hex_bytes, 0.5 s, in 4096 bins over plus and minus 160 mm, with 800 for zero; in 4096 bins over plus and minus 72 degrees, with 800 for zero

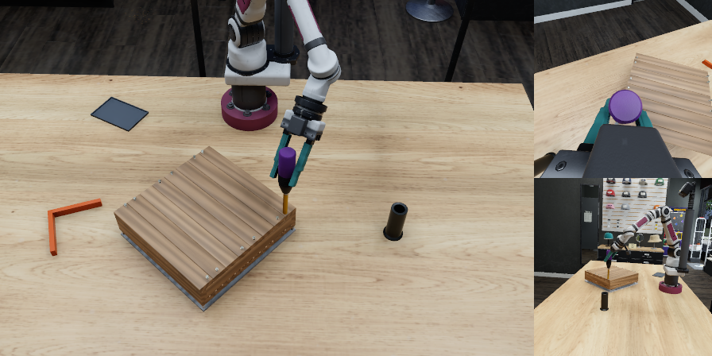R 27 853 775, -34 78 -53, -85 -1 53, 36. Camera 1080, -1 74 67, 100 1 0

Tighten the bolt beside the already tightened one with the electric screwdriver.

8608057A1800800800FD2
